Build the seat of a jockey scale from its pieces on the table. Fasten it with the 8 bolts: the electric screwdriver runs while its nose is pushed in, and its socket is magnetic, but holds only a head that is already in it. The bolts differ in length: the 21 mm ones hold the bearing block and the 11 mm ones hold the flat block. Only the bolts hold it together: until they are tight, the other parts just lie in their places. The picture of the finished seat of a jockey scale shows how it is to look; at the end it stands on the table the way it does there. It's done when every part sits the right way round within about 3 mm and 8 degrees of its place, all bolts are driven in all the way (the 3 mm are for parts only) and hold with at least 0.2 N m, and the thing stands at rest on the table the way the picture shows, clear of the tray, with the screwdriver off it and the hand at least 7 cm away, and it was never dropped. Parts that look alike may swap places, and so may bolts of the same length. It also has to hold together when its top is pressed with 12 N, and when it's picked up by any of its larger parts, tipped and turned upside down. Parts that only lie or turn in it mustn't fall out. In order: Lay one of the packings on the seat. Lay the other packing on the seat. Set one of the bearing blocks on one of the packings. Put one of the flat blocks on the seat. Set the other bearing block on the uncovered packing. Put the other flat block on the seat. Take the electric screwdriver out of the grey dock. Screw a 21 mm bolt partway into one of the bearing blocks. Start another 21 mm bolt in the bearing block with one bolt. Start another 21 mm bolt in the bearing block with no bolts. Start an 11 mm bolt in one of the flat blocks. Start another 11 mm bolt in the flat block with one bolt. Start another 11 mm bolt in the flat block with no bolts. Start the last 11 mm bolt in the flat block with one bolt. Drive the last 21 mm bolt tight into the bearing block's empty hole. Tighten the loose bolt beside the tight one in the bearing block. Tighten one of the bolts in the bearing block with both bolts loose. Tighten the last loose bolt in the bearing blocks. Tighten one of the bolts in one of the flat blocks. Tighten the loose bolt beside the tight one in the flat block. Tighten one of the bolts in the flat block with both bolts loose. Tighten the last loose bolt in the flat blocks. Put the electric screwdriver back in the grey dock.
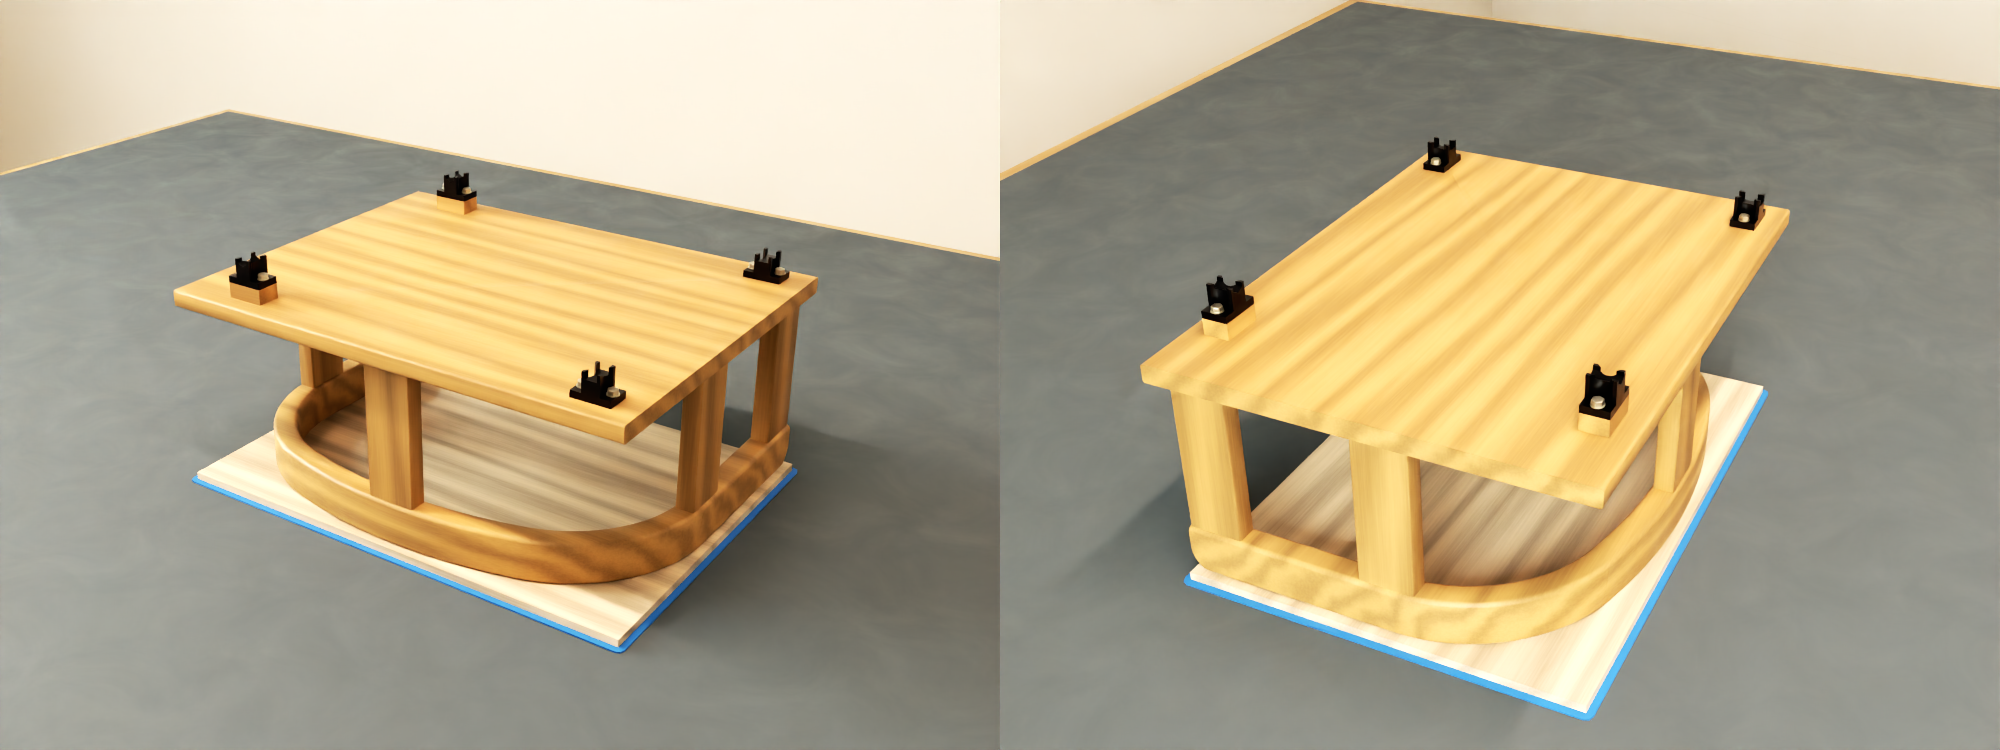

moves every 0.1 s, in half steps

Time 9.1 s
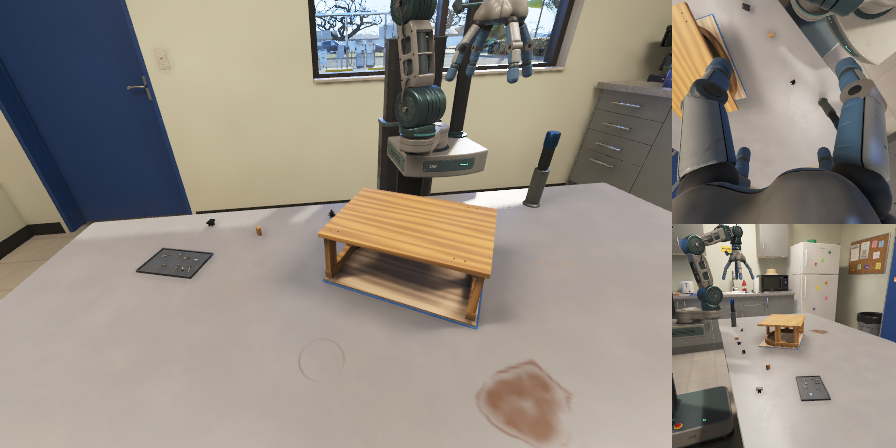C530 R586513448500600500600500510160t500407658i593500658m500593658r407500658e550474505

hold
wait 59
R500496500
R500484500e500484500
R500468500e500466500
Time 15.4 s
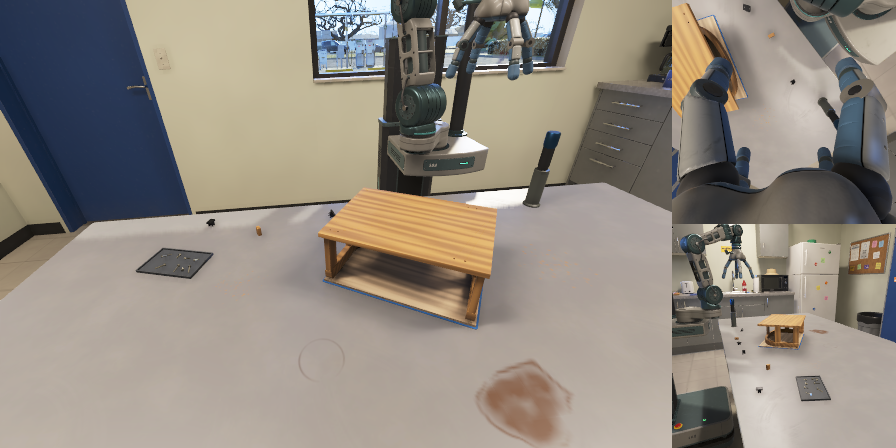C530 R586510448500600500600500510160t500407658i593500658m500593658r407500658e550473505

R500454500e498452501
R500450500e498446501
R500452500e501448502
R500462500e501456504
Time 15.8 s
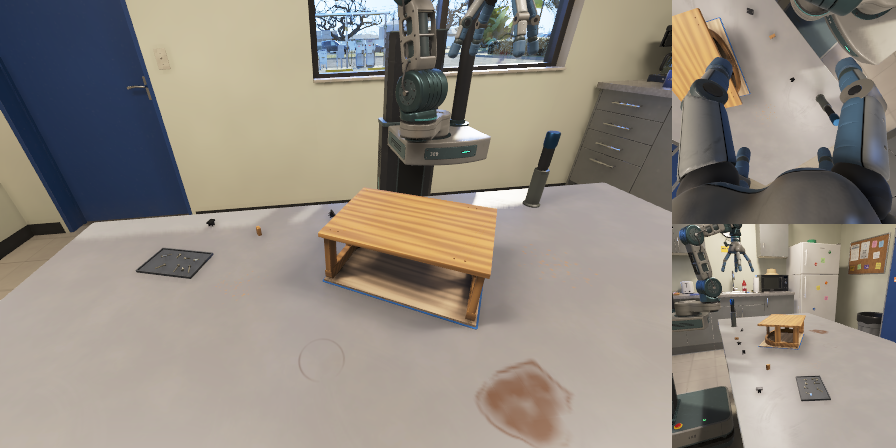C530 R586500448500600500600500510160t500407658i593500658m500593658r407500658e550463504

R500478500
hold
hold
hold
hold
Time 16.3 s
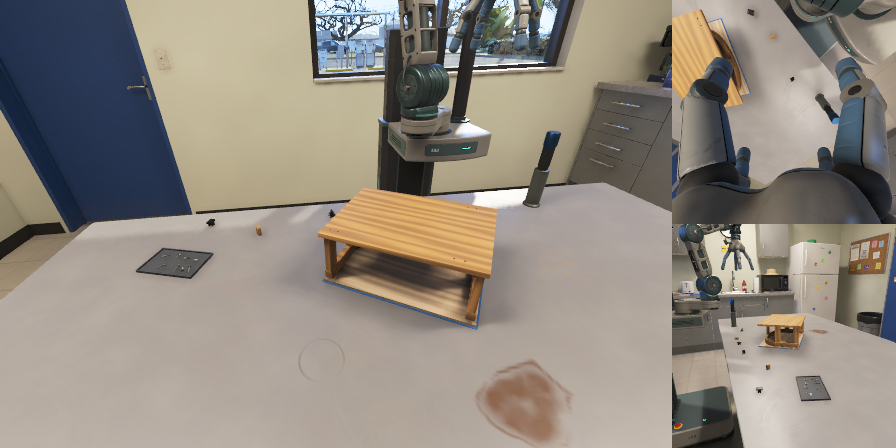C530 R586498448500600500600500510160t500407658i593500658m500593658r407500658e550460505

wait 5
Ri502500499r498500499
Ri510500495r490500495
Ri519500490r481500490
Ri519500490r481500490
Ri520500487r480500487
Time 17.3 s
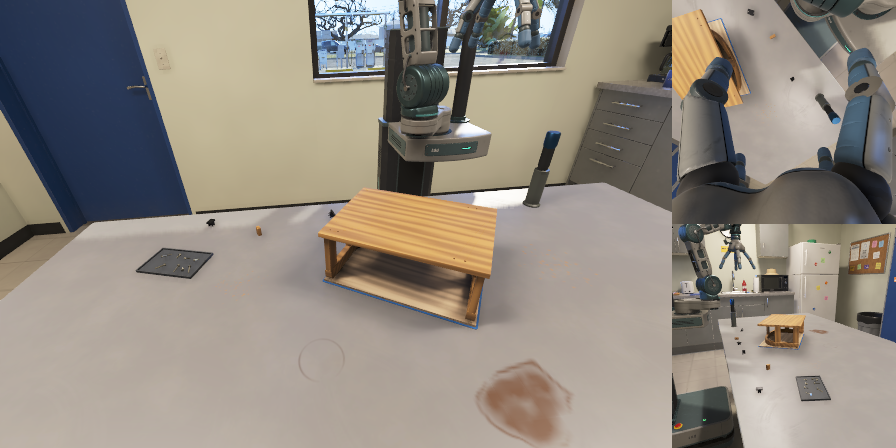C530 R586498448500600500600500510160t500407658i608500650m500593658r392500650e550460505

Ri514500490r486500490
hold
Ri506500494r494500494
hold
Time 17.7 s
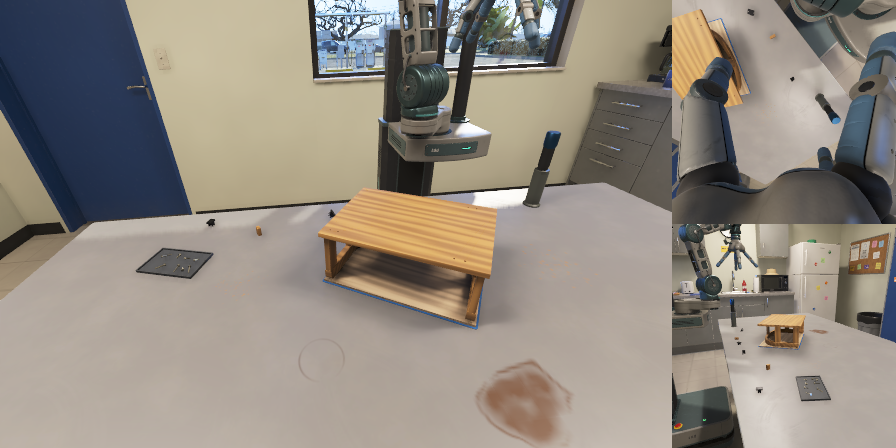C530 R586498448500600500600500510160t500407658i622500640m500593658r378500640e550460505

hold
hold
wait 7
Rt500506500m500494500
R498506501500504500500t500512500m500488500
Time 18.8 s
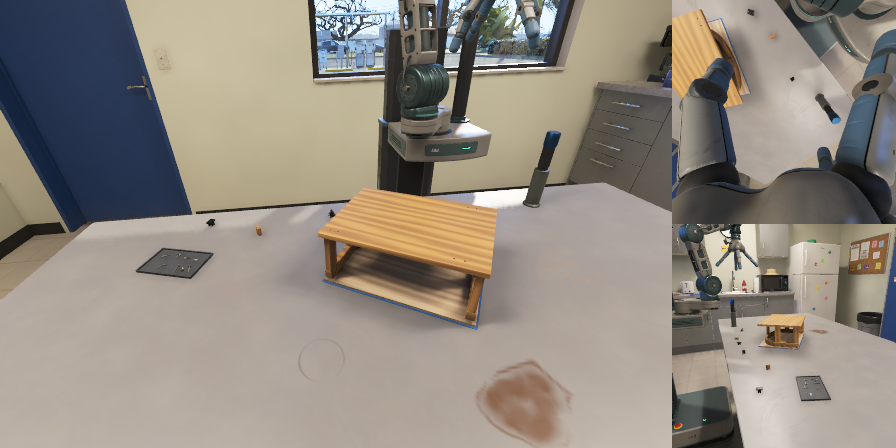C530 R586498448500600500600500509160t500410658i624500638m500590658r376500638e550460505

R494514502500508500500t500512500
R485538504500522500500t500511499m500489499
R477562506500536500500t500511500m500489500
R470580510500548500500t500511500m500489500
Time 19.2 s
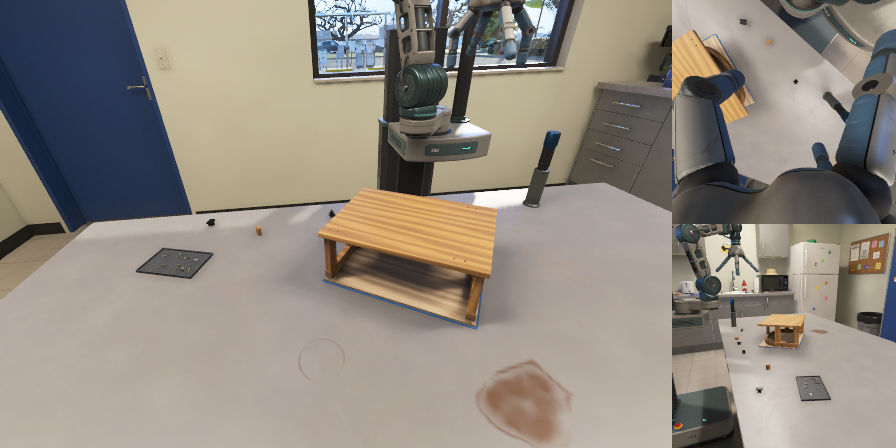C530 R582509449500600500599500489132t500425658i624500638m500576658r376500638e548461509

R466590511500554500500t500512500m500488500
R464596512500556500500t500511500m500489500
R462596512500558500500t500511500m500489500
R464596512500556500500t500512500m500489500
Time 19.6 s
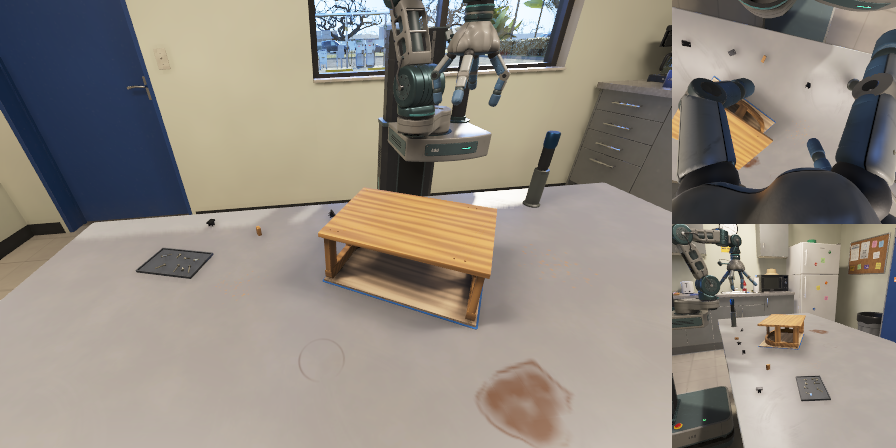C530 R574530451500600500585500448106t500439658i624500638m500564658r376500638e545463517

R465596509498556501500t500512500m500489500
R466596511498556501500t500512500m500488500e497496513
R464596514500556500500t500512500m500488500e489486499
R462596512499556498500t500512500m500488500e477474477
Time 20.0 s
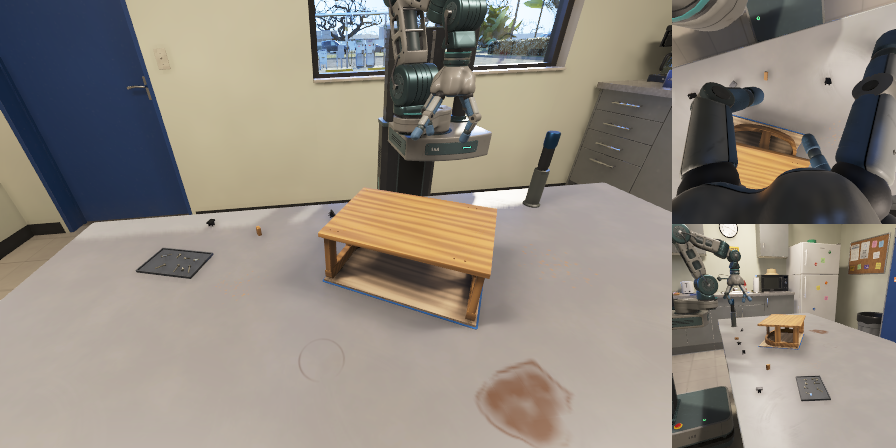C530 R567551454500600501556501417077t500454658i624500638m500550658r376500638e545462518

R463596510498558499500t500512500m500488500
R466594511498558501500t500513500m500487500
R467592509498556501500t500513500m500487500
R465594509499556498500t500506500m500487500
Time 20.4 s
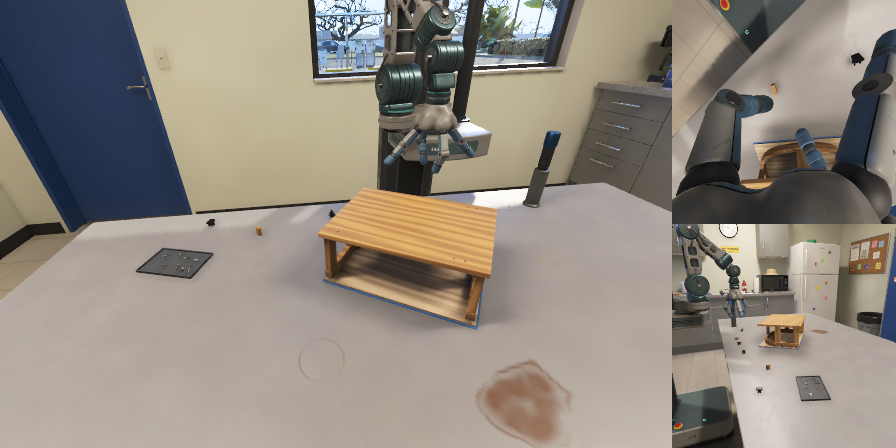C530 R559572456499600500515500401048t500469658i624500638m500536658r376500638e543457507

R464594512499554498500t500505500m500494500
R466590511498550501500t500502500m500494500e504524439
R472584510498544501500t500505499i499500500m500495498e502534448
R482568509498530499500t500507497i497500503m500489496r503500503
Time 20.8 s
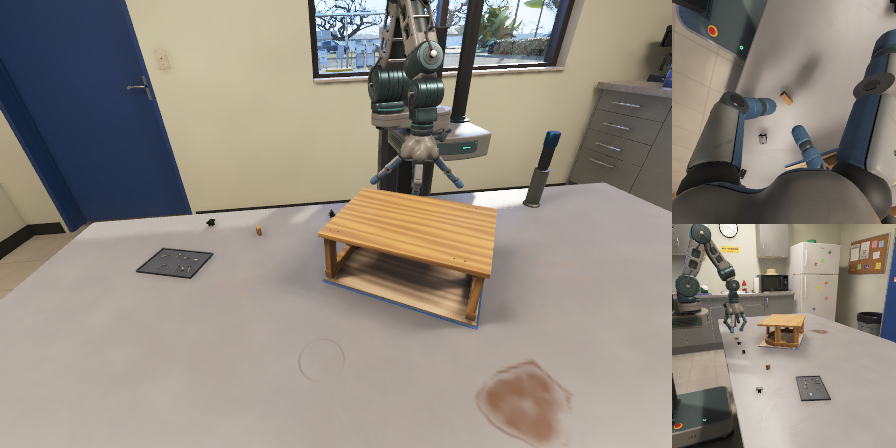C530 R552592459500600501479501402036t500473657i623500639m500528657r376500638e544462493

R490548503498516499500t500499500i500500499m500499500r500500499e503528472
R496526501t500497501i501500499m500501501
R500510500e501512502
R500502500
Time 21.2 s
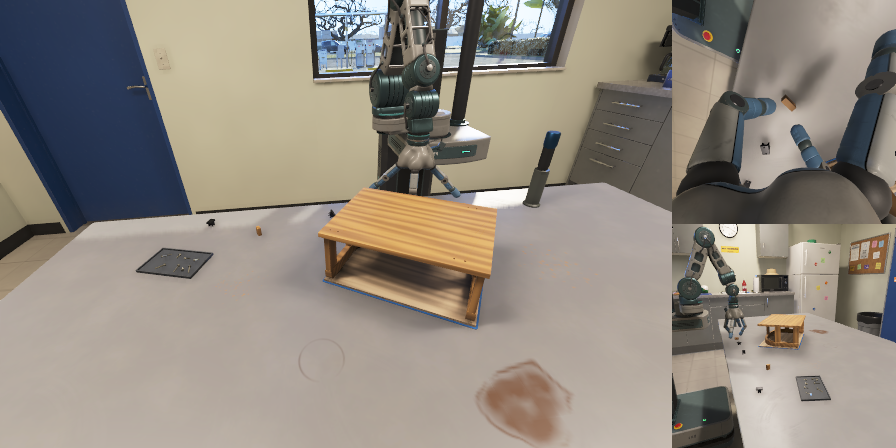C530 R551597459500600499475500403036t500472658i624500638m500527657r376500638e544466489

hold
hold
hold
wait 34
R502502499
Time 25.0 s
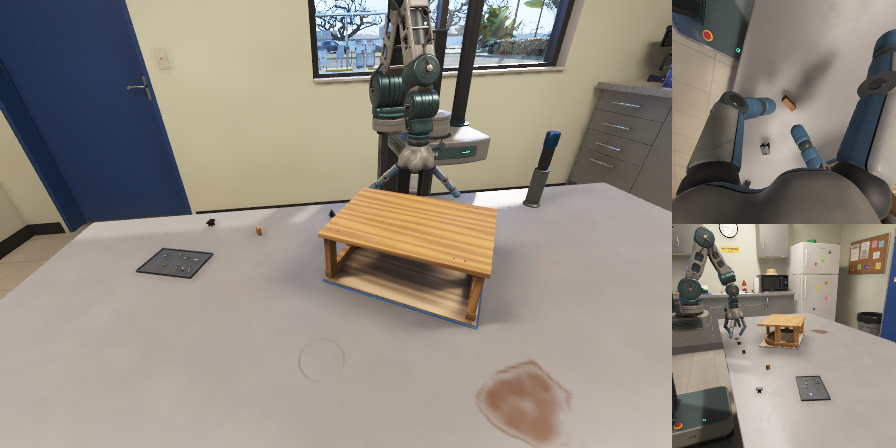C530 R551597459500600500475500403036t500472658i624500638m500527657r376500638e544466489

R504504499500502500500
R508510500500504500500e505510495
R515520500500506500500e509518489
R512524499500506500500
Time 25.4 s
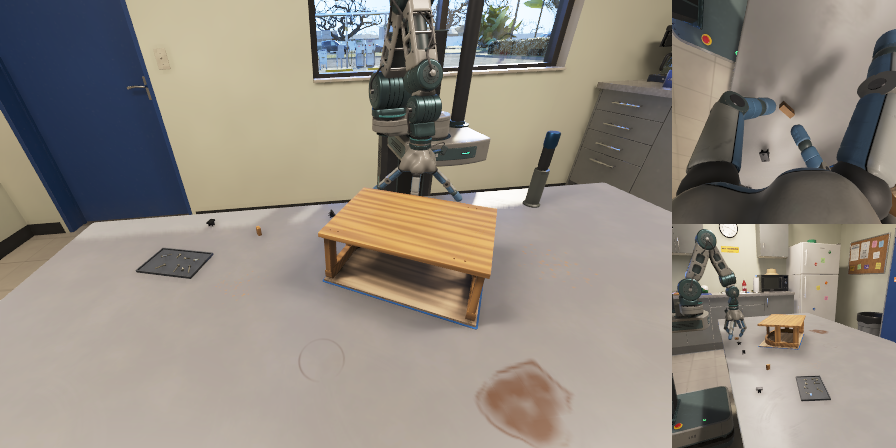C530 R553600459500600500472500404036t500472658i624500638m500527657r376500638e546468488

R508524498500504500500e508518483
R502520499
R501514502e501512496
R500508500
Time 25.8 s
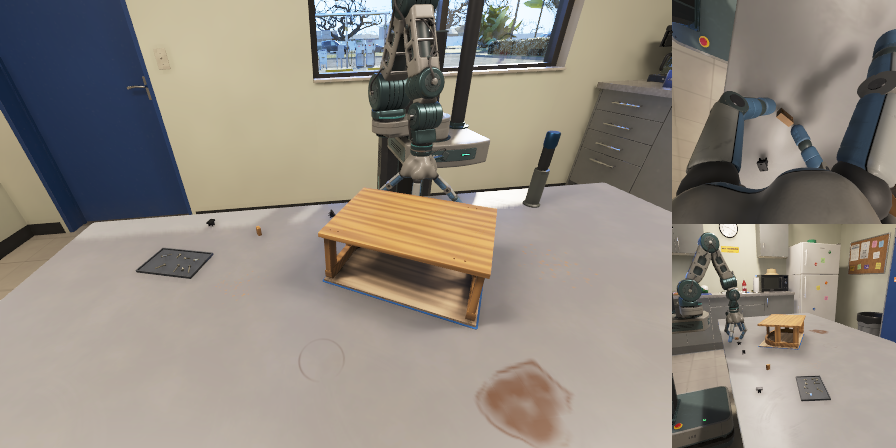C530 R554604459500600500471500404036t500472658i624500638m500527657r376500638e547471485

R500504500e499508504
R499502498
hold
hold
R500502500
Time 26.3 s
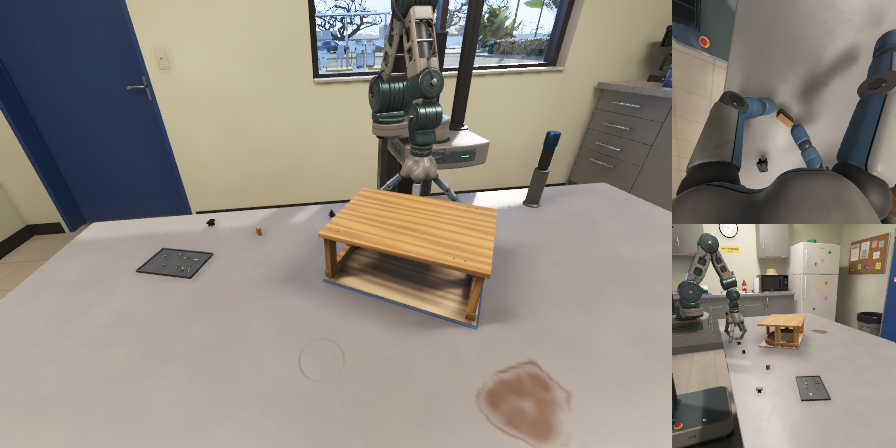C530 R554604459500600500471500404036t500472658i624500638m500527657r376500638e547472485

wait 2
R500500500
R500496500t500505500m500495500
hold
Rt500506500m500495500
Rt500505500m500495500
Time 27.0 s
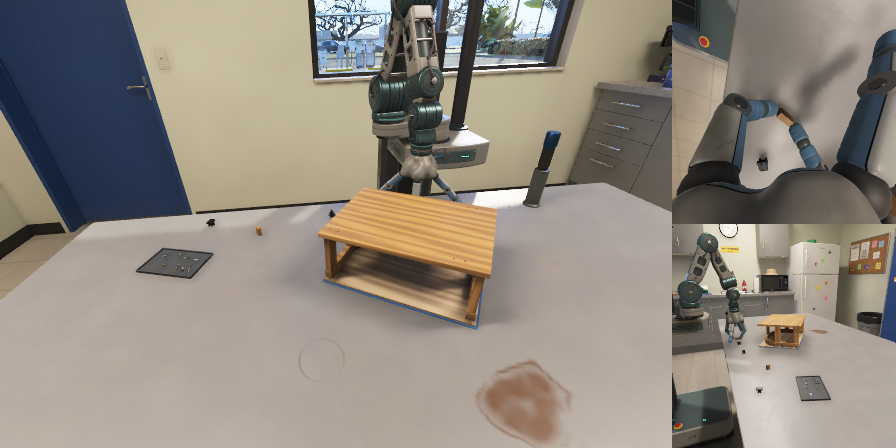C530 R554604459500600500471500404027t500477658i624500638m500523657r376500638e546472486

Rt500505500m500495500
Rt500506500m500495500
Rt500501500m500499500
Rt500503498i498500502m500495497r502500501
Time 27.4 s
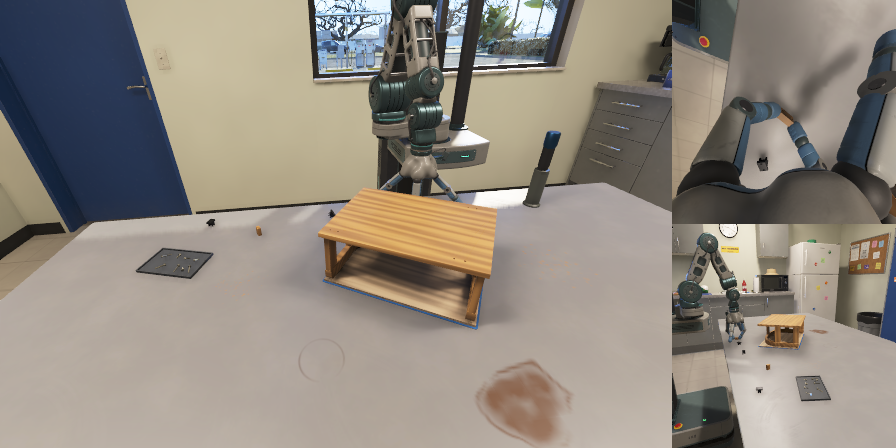C530 R554603459500600500471500404021t500481658i624500638m500521658r376500638e547472486

Ri495500504r504500503
Rt500505498i494500505m500493497r506500505
Ri493500505r506500505
Ri495500504
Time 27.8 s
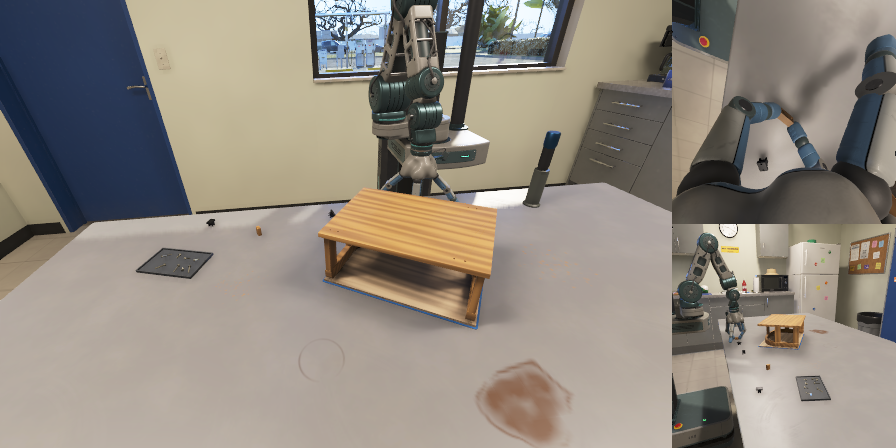C530 R554604459500600500471500404020t500481658i618500643m500520657r382500643e547472486

Ri496500503m500494498r505500504
Rr505500504
Ri497500502r505500504
Ri497500502
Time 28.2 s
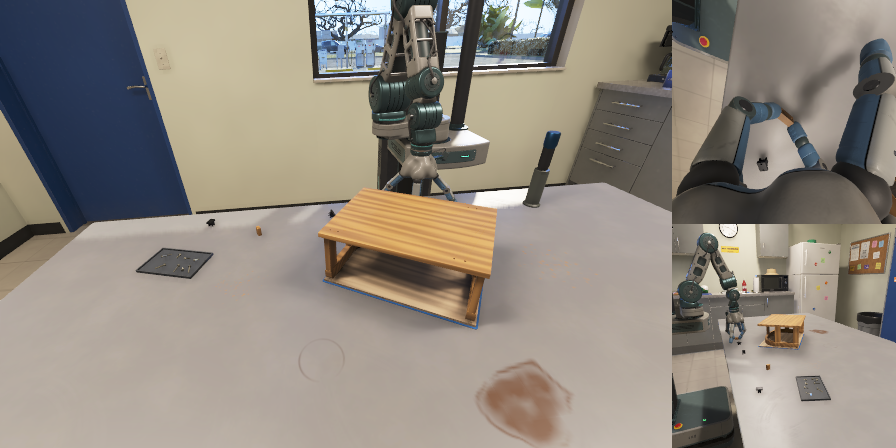C530 R554604459500600500471500404020t500482658i614500646m500520658r387500647e547472486

hold
R500498500i498500502
R500494500e495500514
R501480498
R502456491499496502500e489488551
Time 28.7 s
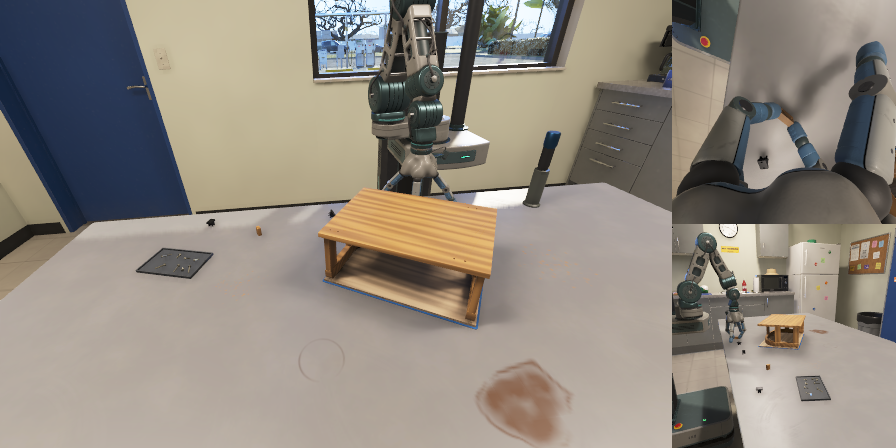C530 R554602459500600500471500404020t500482658i612500648m500520658r388500648e546471489

R503436481496492507500
R506420469495488512500
R508410461494486514500
R509408456492484515500
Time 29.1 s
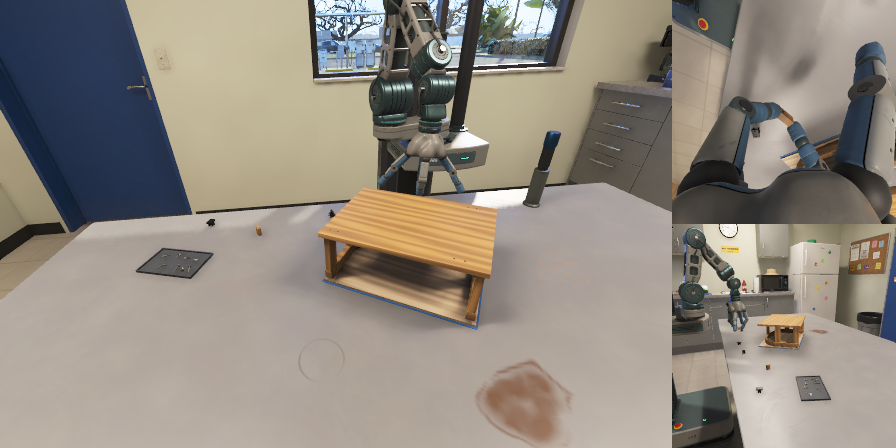C530 R555585453493600495479494402020t500482658i612500648m500520658r388500648e543467502

R510408454492482517500
R510408454494482516500e504490514
R512414451493482519500
R513428449492478523500
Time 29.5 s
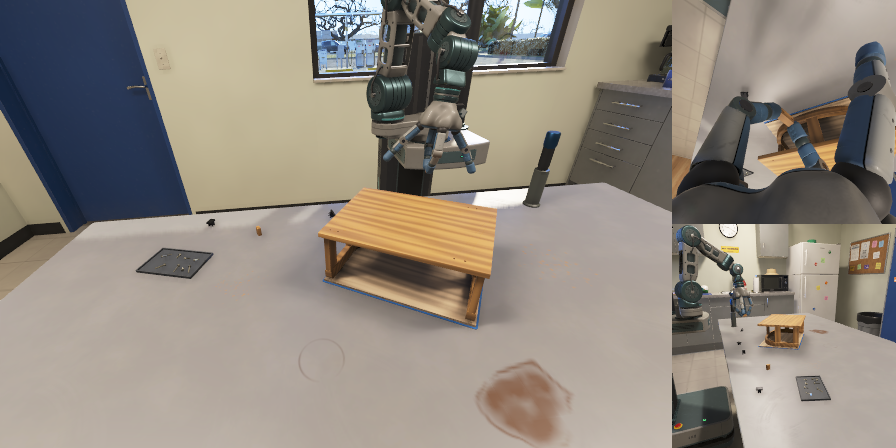C530 R556565443482598488493486401020t500482658i612500648m500520658r388500648e543465507

R518448431493474527500t500503499m500493497
R521472416492470533500
R520492407490468538500
R521504401491466542500
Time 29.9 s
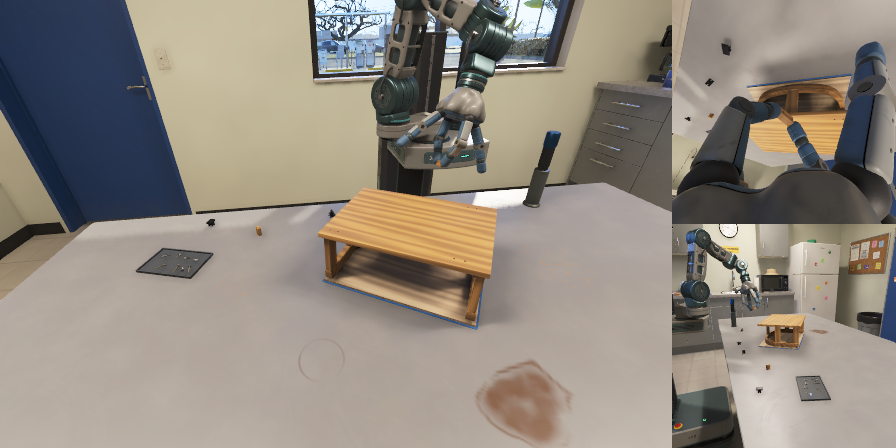C530 R559558426465591477518482403020t500481658i612500648m500520658r388500648e553467494

R521510401493466543500t500504498
R520518405494468545500
R518528408496470545500
R517534410498472544500
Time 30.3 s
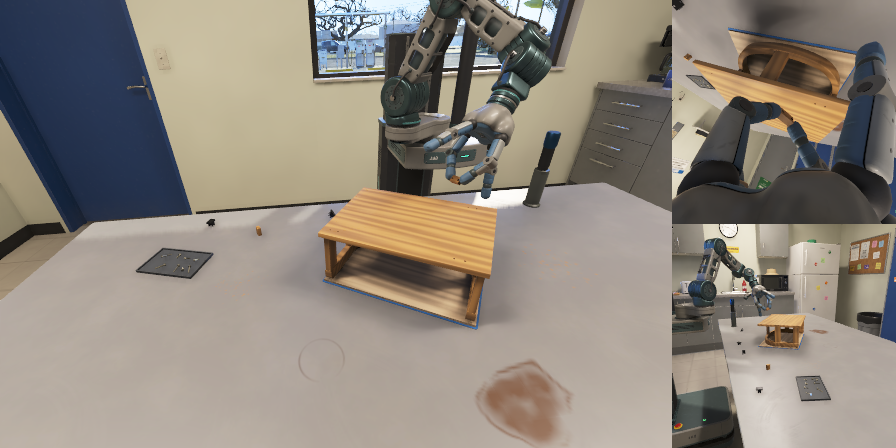C530 R563561405445576464545490411019t500481658i612500648m500520658r388500648e572473475

R512538424498478538500
R510540452499486525500
R506536476497492513500
R504524491e512524491
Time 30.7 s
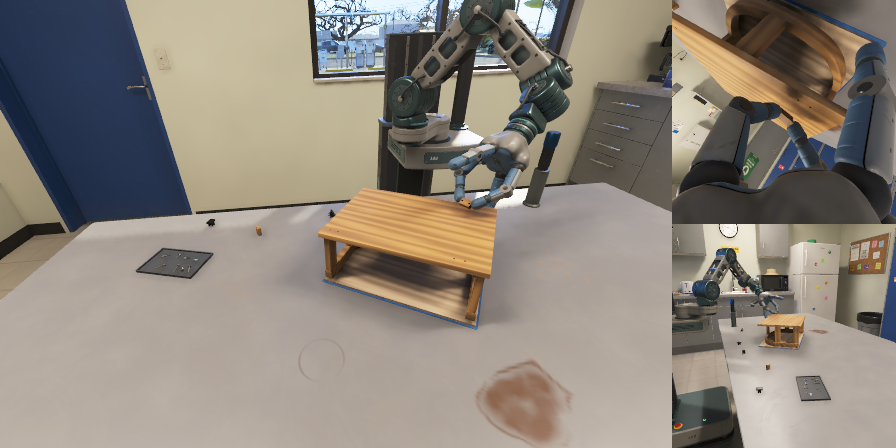C530 R564569393436564458555500417019t500481658i612500648m500520658r388500648e585483464

R503514497
R500508500
Rt500502499m500496498
Rt500501500m500499500
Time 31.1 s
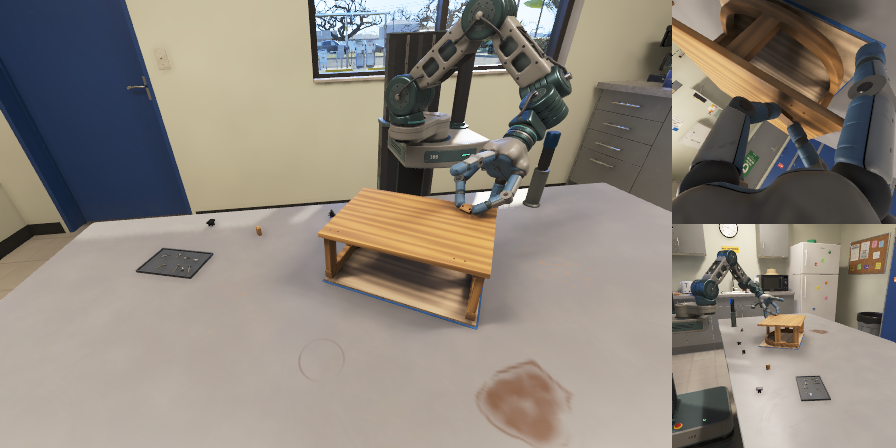C530 R565571393436563457556500417020t500481658i612500648m500520658r388500648e586485463

Rt500498500m500502500
Rt500496500m500504500
Rt500491500i502500498m500508500r498500498
Rt500492500i507500495r493500495
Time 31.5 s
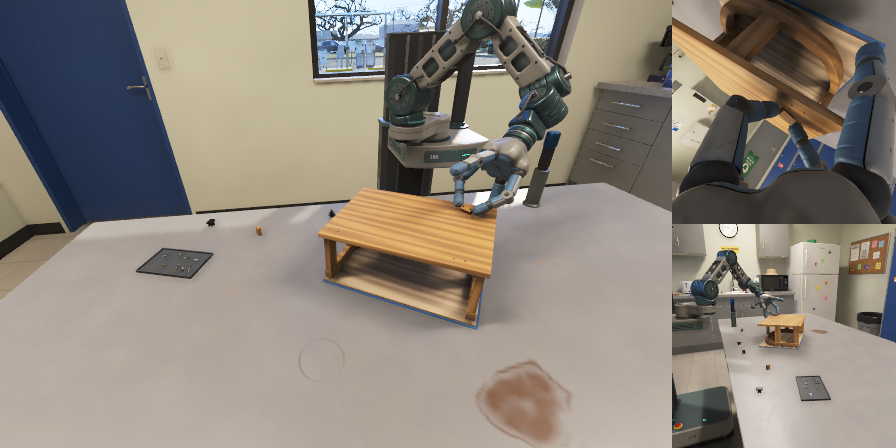C530 R565571393436564457556500417028t500477658i612500648m500524658r388500648e586485463

Ri509500493m500505500r491500493
Ri509500493r491500493
Ri506500495r494500495
Ri504500496
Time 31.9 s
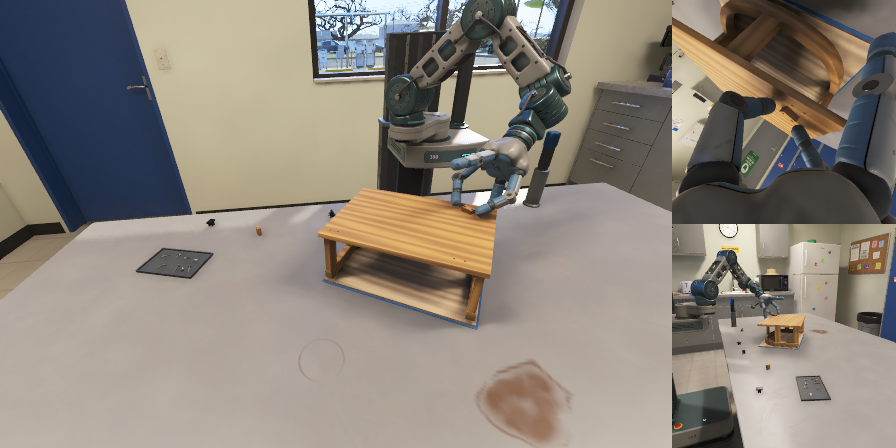C530 R565571393436564457556500417038t500472658i621500640m500528658r379500641e586485463

Rr498500498
Rr498500498
Ri501500499
Rr499500499
R501498502
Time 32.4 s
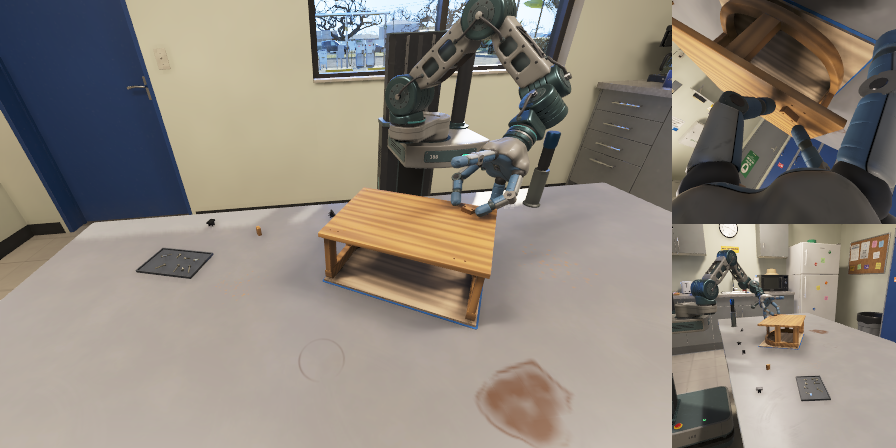C530 R565571393436564457556500417038t500471658i624500638m500528658r376500638e586485463

R502494501
R505488503499500498500
R508478506499502496500
R506472507497510488500
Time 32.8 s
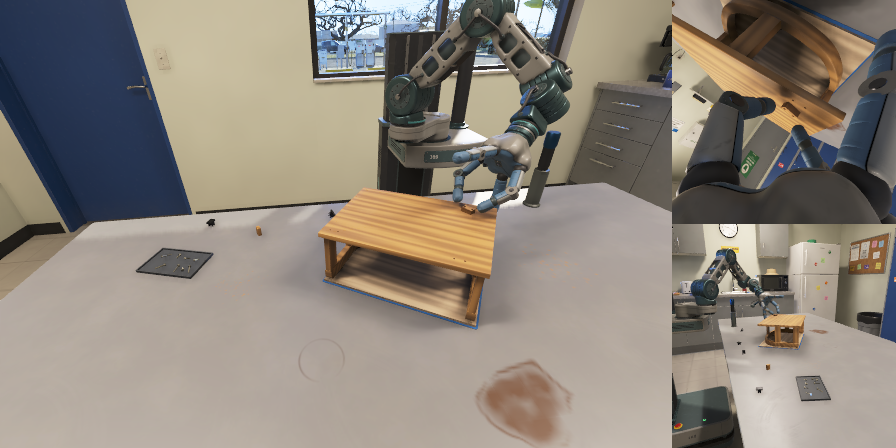C530 R566568394437564457555499417038t500471658i624500638m500528658r376500638e585483465

R502478506493522473500t500501500
R497484503487534460500
R494488500487540454500
R494490500489544453500
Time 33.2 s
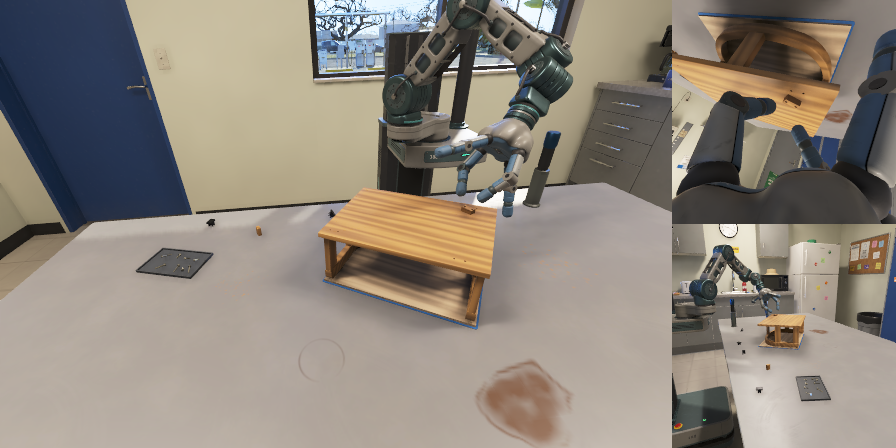C530 R566564395446577465532480408037t500472658i624500638m500528658r376500638e577478468

R492490500490546455500
R492488500492548456500
R492490502497548457500
R492490500499550459500
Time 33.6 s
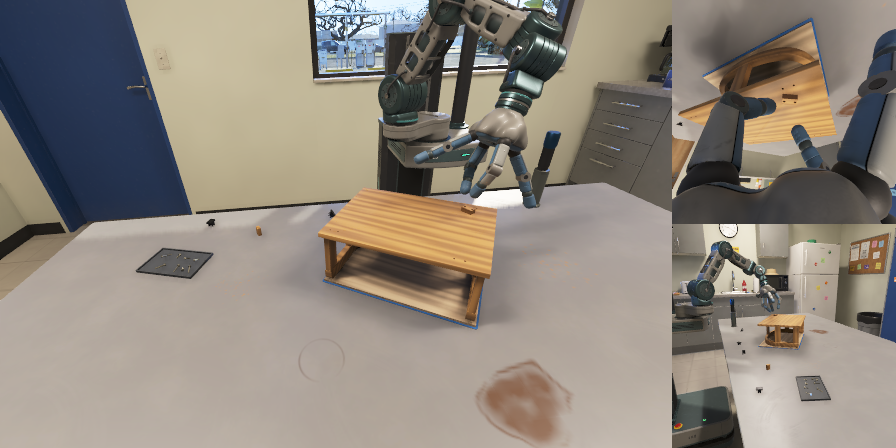C530 R565562395463590476489470405037t500472658i624500638m500529658r376500638e567476469

R494492500500552461500
R494492500503554464500
R492492500507554465500m500499500e459512493
R491492498509554466500
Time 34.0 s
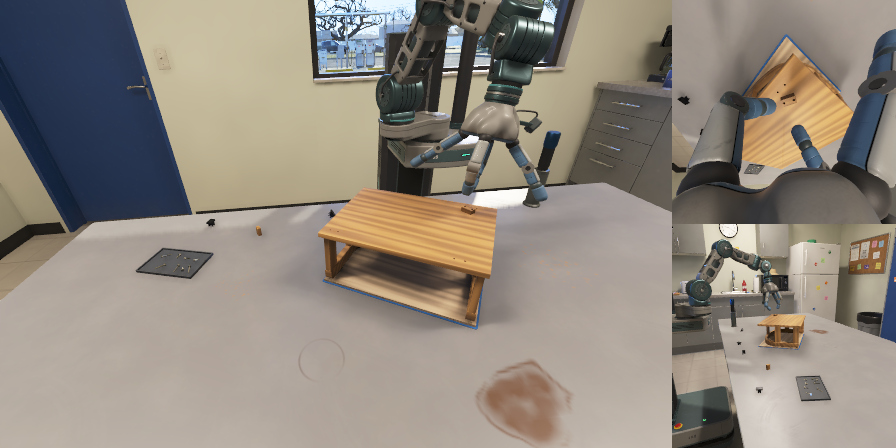C530 R564561395481598488445480419037t500472658i624500638m500528658r376500638e558477468

R490492501510554468500
R492494500511548472500
R494496500509534481500
R496500499508518490500
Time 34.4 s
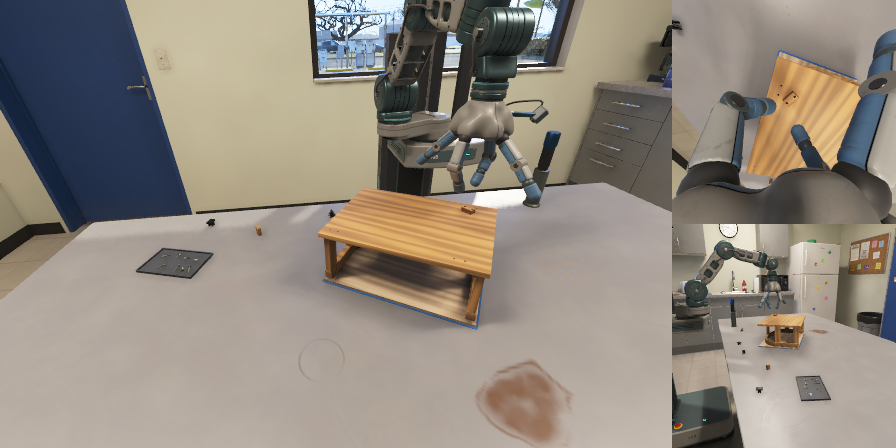C530 R563559396498600499419497442036t500472658i624500638m500528658r376500638e551479466

R500502500503506495500
R501500498
hold
hold
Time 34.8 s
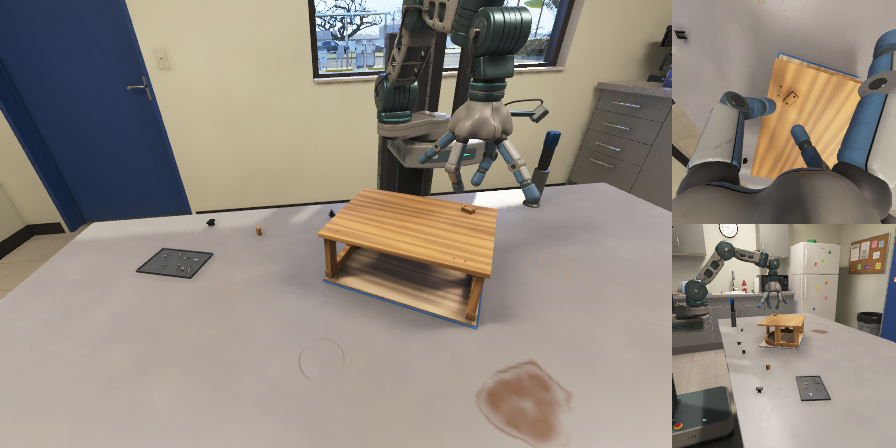C530 R563559396500600500417500444036t500472658i624500638m500528658r376500638e550479465

hold
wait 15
Rt500496501m500504501
Rt500481505m500519505
Rt500460505m500543505
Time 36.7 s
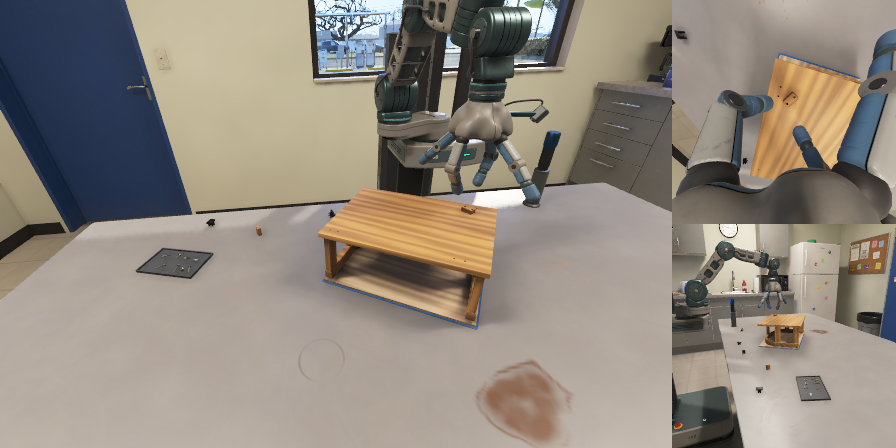C530 R563559396500600500417500444056t500462661i624500638m500537661r376500638e550479465

Rt500446500m500552501
Rt500452495m500550495
hold
hold
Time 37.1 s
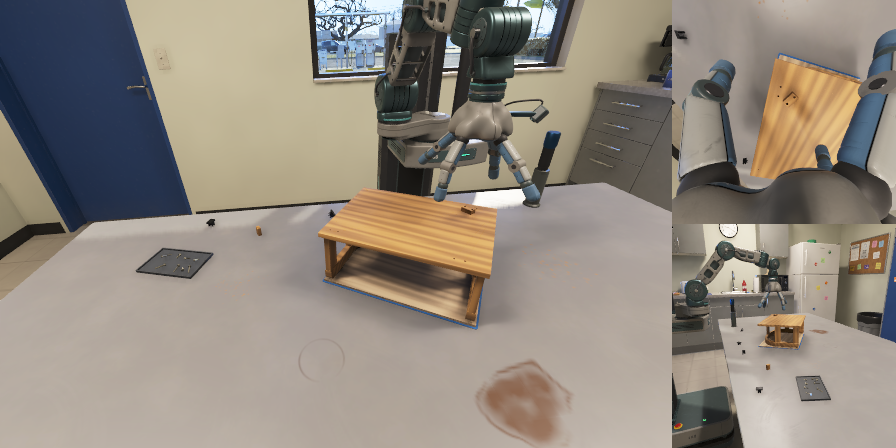C530 R563559396500600500417500444160t500408658i624500638m500590659r376500638e550479465

hold
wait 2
Rt500508500m500492500
Rt500512500m500488500
Rt500511500m500488500
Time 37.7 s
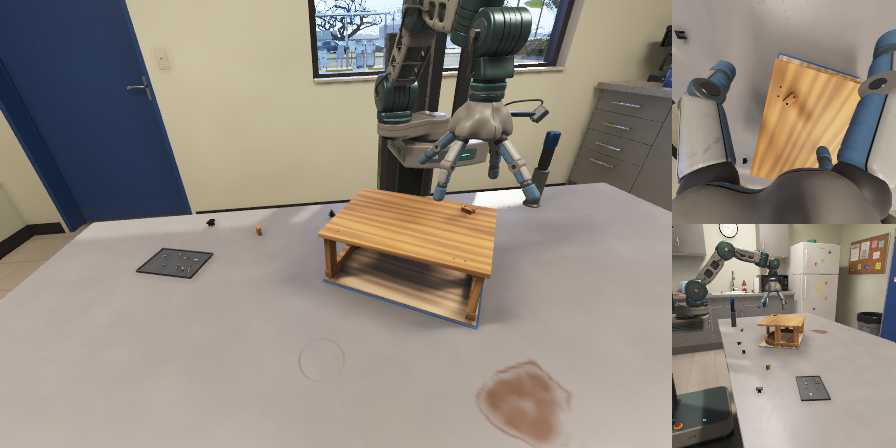C530 R563559396500600500417500444154t500414658i624500638m500587658r376500638e550479465

Rt500510499m500489499
Rt500511500m500489500
Rt500511500m500489500
Rt500512500m500488500
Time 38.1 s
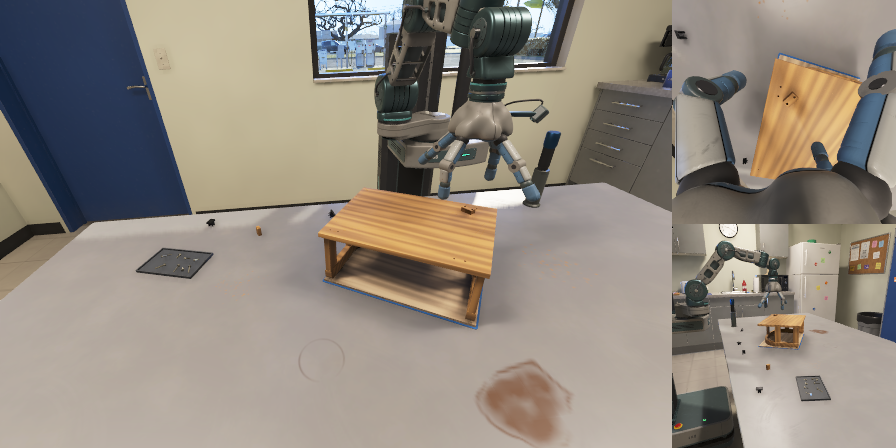C530 R563559396500600500417500444127t500427658i624500638m500574658r376500638e550479465

Rt500511500m500488500
Rt500511500m500488500
Rt500512500m500488500
Rt500512500m500488500
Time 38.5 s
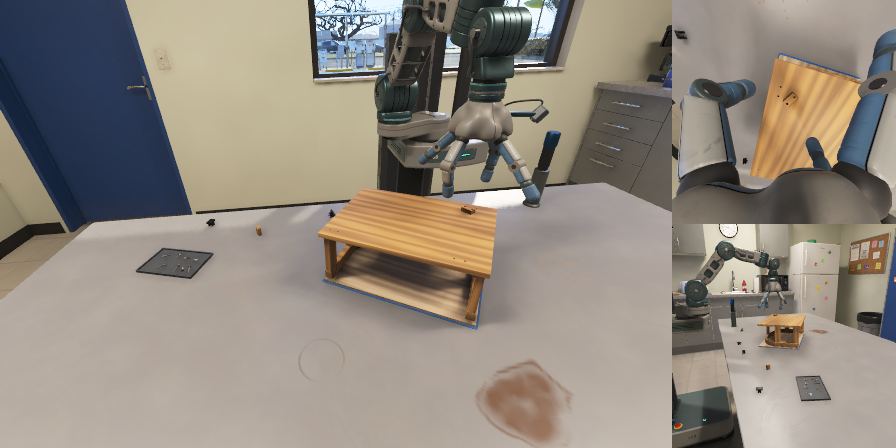C530 R563559396500600500417500444100t500441658i624500638m500560658r376500638e550479465

Rt500512500m500488500
Rt500512493m500488498
Rt500512484m500488489
Rt500511477m500488481
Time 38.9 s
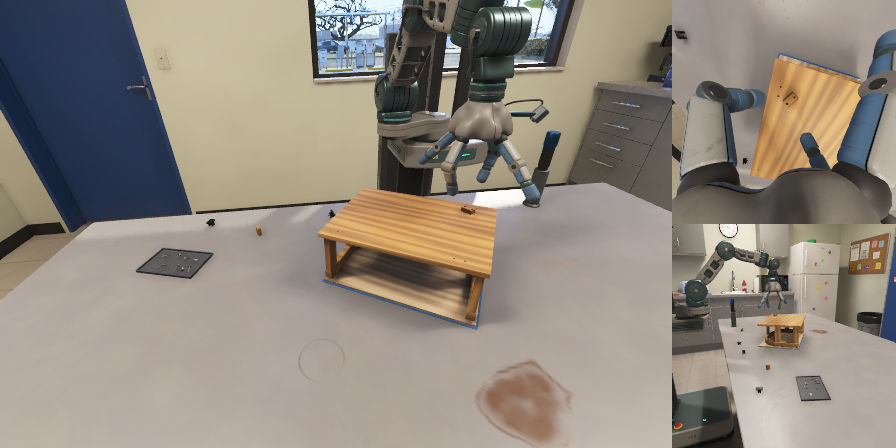C530 R563559396500600500417500444070t500457651i624500638m500546655r376500638e550479465

Rt500512476m500487472
Rt500511484m500488478
Rt500511492m500489486
Rt500508498m500490495
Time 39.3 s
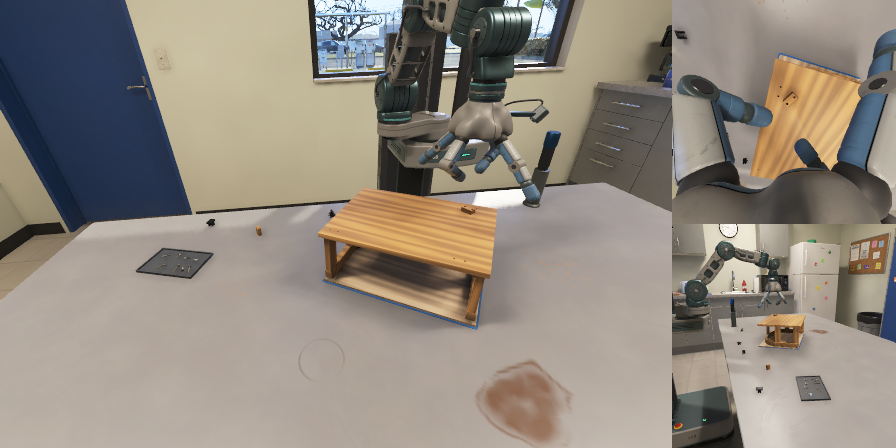C530 R563559396500600500417500444041t500471628i624500638m500531629r376500638e550479465

hold
Rt500501500m500499499
Rt500503498i498500502m500496497r502500502
Rt500501500i500500501m500499500r500500499
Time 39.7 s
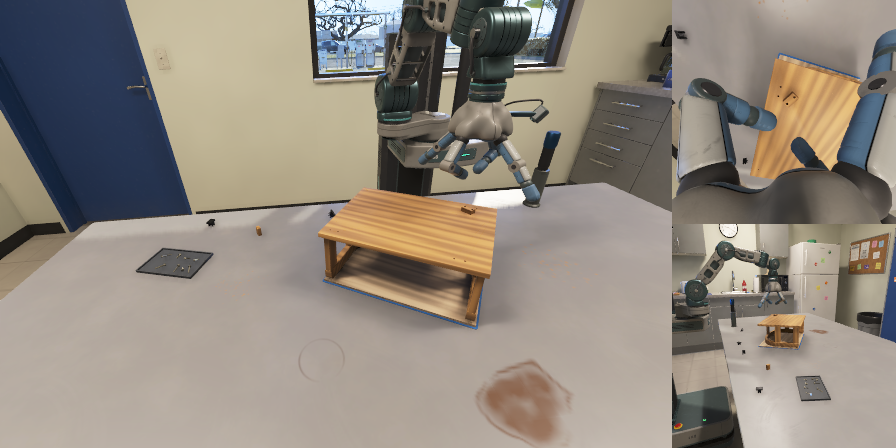C530 R563559396500600500417500444029t500477627i623500638m500524626r377500639e550479465

Rr500500499
Ri501500499r499500499
hold
Rr500500501
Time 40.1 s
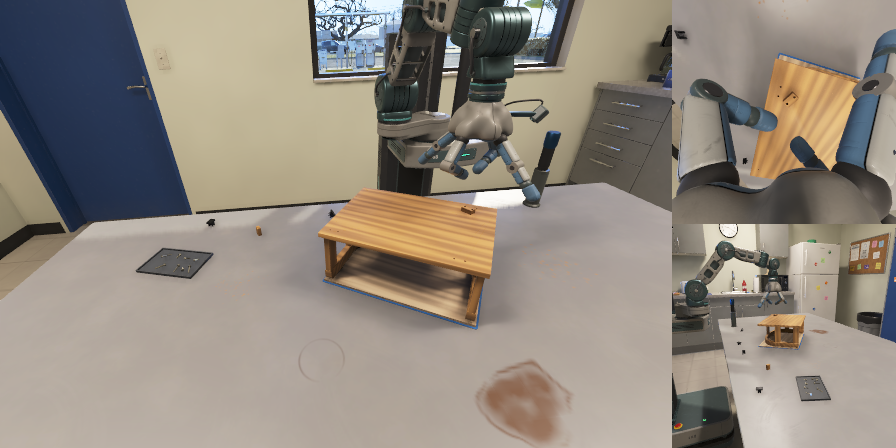C530 R563559396500600500417500444028t500477628i624500638m500524627r376500638e550479465

hold
hold
R500504500502500499500
R500512500505500503500
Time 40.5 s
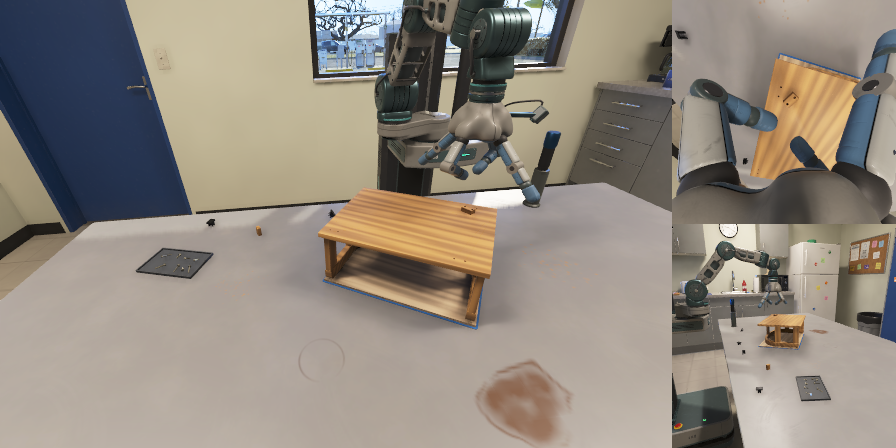C530 R563560396500600501417500444028t500477628i624500638m500524628r376500639e550479465

R499524498510500508500
R501534496515500510500r500500499
R500538494516498512500
R498534499513498511500
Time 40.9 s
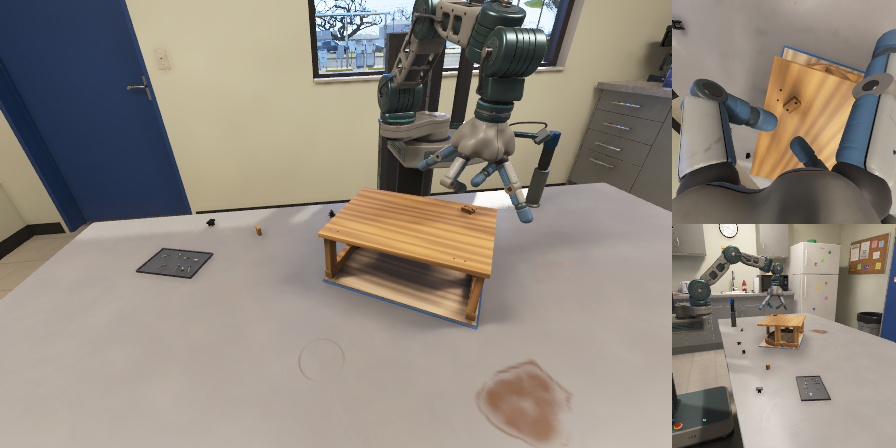C530 R563567395492599512418500443028t500477628i624500638m500524628r376500638e555484457

R499520502508498506500
R501510502503500503500
hold
hold
